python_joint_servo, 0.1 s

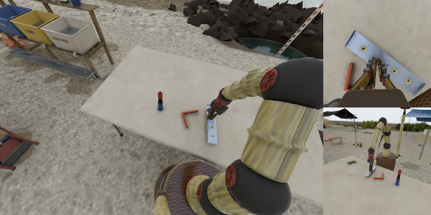R joints 10 11 29 108 -2 30 43, 510 -89 71, 3 -2 -100, -78 -63 -1, 6. Torso joints 146. Base. Camera 46 201 864, 52 8 -85, 16 -99 0
arm.servo_j([0.174, 0.197, 0.512, 1.877, -0.036, 0.518, 0.745])
arm.gripper.move(0.006)
torso.move(0.146)
base.move(0.000, 0.000, 0.000)

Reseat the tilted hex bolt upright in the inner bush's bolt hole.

arm.servo_j([0.142, 0.160, 0.540, 1.911, -0.163, 0.442, 0.892])
arm.gripper.move(0.000)
